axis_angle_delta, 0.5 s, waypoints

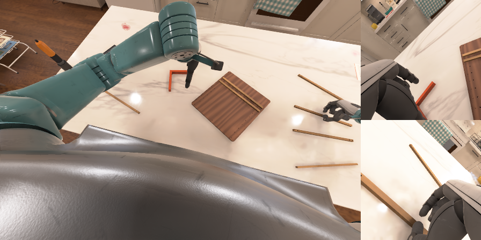R 541 -607 5, 3 -1 -100, 98 -17 3, 5, tips 18 33 106, 18 62 108, 6 43 73. L 454 57 205, 0 0 -100, -100 0 0, 72, tips 15 12 123, 15 -105 124, 6 -44 74. Base. Head 15 69. Camera 133 14 547, 35 9 -93, 25 -97 0

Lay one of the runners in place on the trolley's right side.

right position: -0.6 0.2 -0.8; gripper: 0.6; thumb: 0.0 -0.1 0.0; index: 0.0 0.0 0.0; middle: 0.0 0.0 0.2
left position: 0.0 0.0 0.0; rotation: 0.68 0.55 0.49 0.1; gripper: 7.2; thumb: 0.0 0.0 0.0; index: 0.0 0.0 0.1; middle: 0.0 0.0 0.1
base: 0.0 0.0 0.0
